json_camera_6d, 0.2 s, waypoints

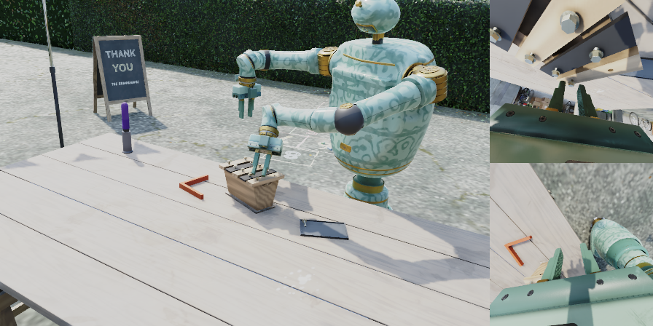R 4 -195 1699, -4 92 38, 78 -21 59, 34. L 47 29 1390, -24 93 -29, 96 17 -24, 24. Base. Camera 692, 4 -93 -38
{"right": {"position": [0.004, -0.195, 1.699], "rotation": [-0.626, -0.320, 0.711, 0.779, -0.206, 0.593], "gripper": 0.034}, "left": {"position": [0.047, 0.029, 1.390], "rotation": [0.169, 0.333, 0.928, 0.956, 0.172, -0.236], "gripper": 0.024}, "base": [0.000, 0.000, 0.000]}

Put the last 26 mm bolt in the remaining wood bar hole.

{"right": {"position": [0.004, -0.195, 1.699], "rotation": [-0.626, -0.320, 0.711, 0.779, -0.206, 0.593], "gripper": 0.034}, "left": {"position": [0.054, 0.019, 1.385], "rotation": [0.242, 0.345, 0.907, 0.940, 0.150, -0.308], "gripper": 0.024}, "base": [0.000, 0.000, 0.000]}
